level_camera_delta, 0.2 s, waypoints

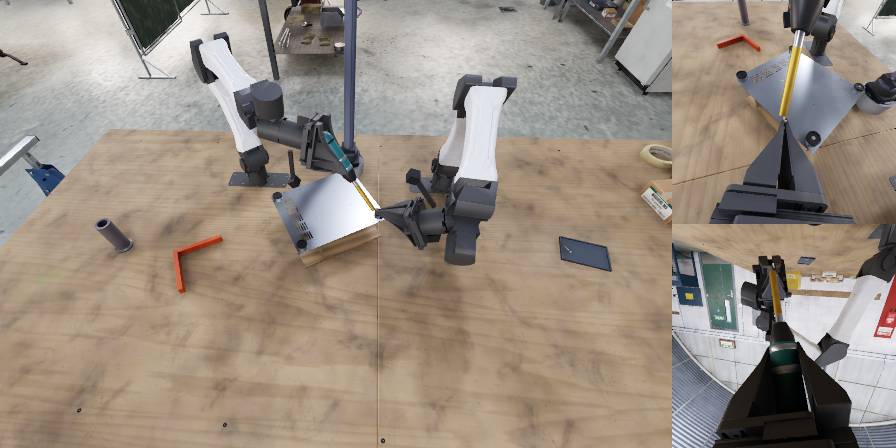R 0 459 526, 95 15 -29, 24 26 94, 33. L 87 556 477, -81 50 31, 42 12 90, 2. Camera 719, -3 78 62, 100 4 0

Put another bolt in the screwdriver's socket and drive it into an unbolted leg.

R499502499501501501490 L498502499499499497498
